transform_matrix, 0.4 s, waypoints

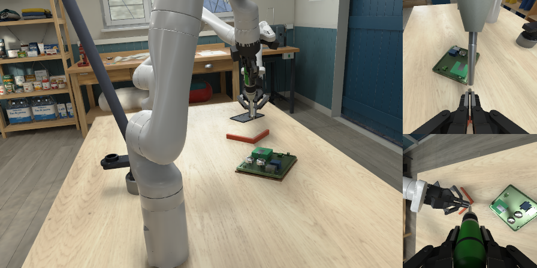R 387 111 1059, 17 45 -88, 4 -89 -45, 37. L 428 220 896, -24 -66 -71, -95 32 2, 2. Camera 70 -945 1265, 12 93 -34, 99 -16 -7
right matrix: 0.985 0.037 0.169 0.387 -0.044 -0.894 0.447 0.111 0.168 -0.447 -0.879 1.059; gripper: 0.037
left matrix: -0.209 -0.948 -0.239 0.428 -0.677 0.317 -0.665 0.220 0.706 0.022 -0.708 0.896; gripper: 0.002

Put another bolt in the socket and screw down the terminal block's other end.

right matrix: 0.985 0.037 0.170 0.387 -0.044 -0.893 0.449 0.111 0.168 -0.449 -0.877 1.060; gripper: 0.028
left matrix: -0.247 -0.937 -0.245 0.426 -0.655 0.348 -0.671 0.216 0.714 -0.005 -0.700 0.899; gripper: 0.000
